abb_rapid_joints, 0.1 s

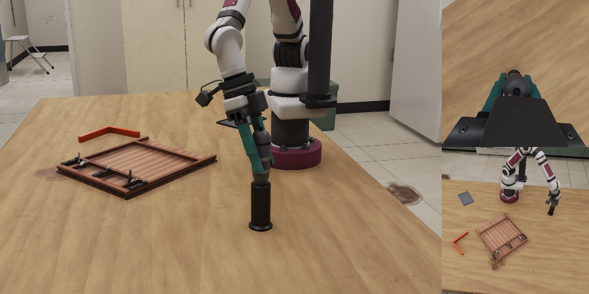R joints -55 27 109 15 54 -120, 154 366 896, -26 22 -94, 64 77 0, 36. Camera 360 1285 1254, -13 -94 -33, -99 14 -2
MoveAbsJ [-54.9,27.1,108.6,14.6,54.1,-120.1], vmax, fine, tool0;
g_MoveTo 35.8;

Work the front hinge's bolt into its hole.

MoveAbsJ [-55.2,24.1,106.4,10.3,59.6,-117.9], vmax, fine, tool0;
g_MoveTo 0.0;
